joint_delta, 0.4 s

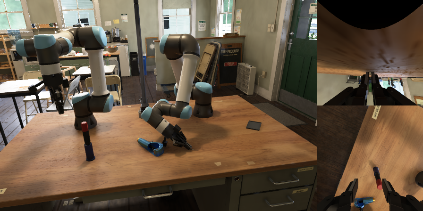R joints -13 -2 95 92 90 53, 553 -398 330, 1 0 -100, -91 -41 0, 54. L joints 35 32 118 139 143 -77, 492 184 24, 38 71 -59, -89 46 -1, 5. Camera 1472 -83 659, -92 12 -37, 14 99 -4

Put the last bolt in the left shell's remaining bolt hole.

L501497501497500501495
